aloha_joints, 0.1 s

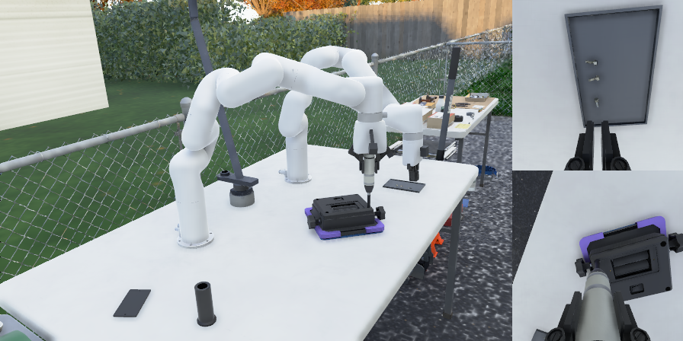R joints 23 24 20 87 -9 70 105, 520 38 223, 1 0 -100, -87 -49 -1, 34. L joints -15 16 2 127 2 32 164, 545 434 66, 8 -1 -100, 5 100 0, 8. Camera 1039 -1213 677, -59 74 -32, 80 60 -7
[-0.259, 0.286, 0.040, 2.216, 0.027, 0.556, 2.858, 0.09, 0.405, 0.425, 0.343, 1.522, -0.155, 1.215, 1.835, 0.38]

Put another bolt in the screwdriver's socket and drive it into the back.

[-0.259, 0.286, 0.040, 2.216, 0.027, 0.556, 2.857, 0.10, 0.404, 0.428, 0.343, 1.536, -0.154, 1.202, 1.835, 0.00]
